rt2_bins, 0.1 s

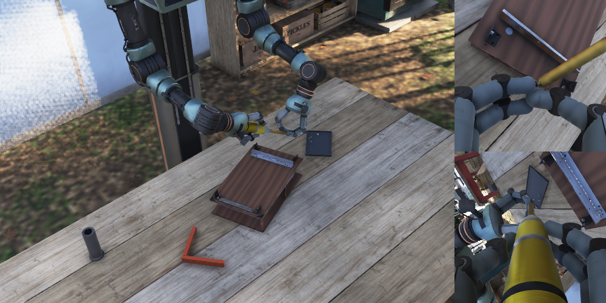R 432 -20 994, -2 82 -57, -35 -54 -77, 23, tips 0 -20 144, 12 21 146, -12 19 146. L 430 106 895, 1 -56 -83, -62 -66 43, 0, tips 0 5 128, 12 -4 130, -12 -4 130. Base. Camera 1495 -889 2012, -64 44 -63, 62 78 -8

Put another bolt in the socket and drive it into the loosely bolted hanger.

0 128 128 128 128 118 136 238 128 128 128 128 128 128 128 128 128 128 128 128 128 128 128 255 128 128 128 128 128 128 128 128 128 128 128 128
